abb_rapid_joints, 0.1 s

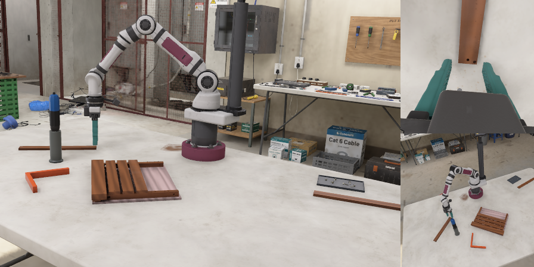R joints 58 45 98 -11 44 -25, 224 -362 35, 0 0 -100, -70 -71 0, 46. Camera 1323 849 468, -81 -53 -24, -56 83 5
MoveAbsJ [58.2,44.7,97.8,-11.1,43.9,-24.9], vmax, fine, tool0;
g_MoveTo 45.6;

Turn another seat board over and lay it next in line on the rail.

MoveAbsJ [58.3,45.9,98.0,-10.7,42.3,-24.5], vmax, fine, tool0;
